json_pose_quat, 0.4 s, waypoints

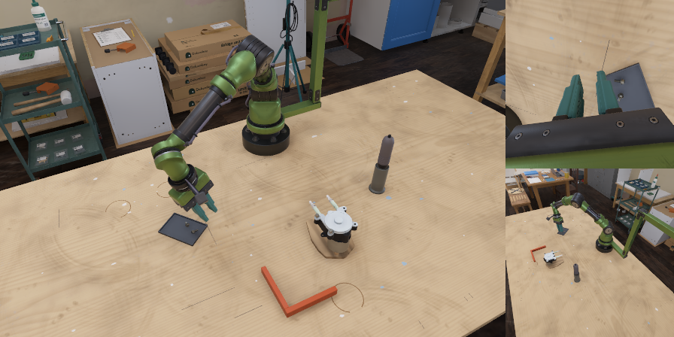R 300 -321 79, 3 30 -95, 35 -90 -27, 23. Camera 960 -464 783, -70 30 -65, 42 90 -4
{"arm": {"position": [0.300, -0.321, 0.079], "rotation": [0.145, -0.973, -0.173, -0.043], "gripper": 0.023}}

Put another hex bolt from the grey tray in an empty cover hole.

{"arm": {"position": [0.249, -0.373, 0.053], "rotation": [0.006, -0.999, -0.037, -0.001], "gripper": 0.020}}
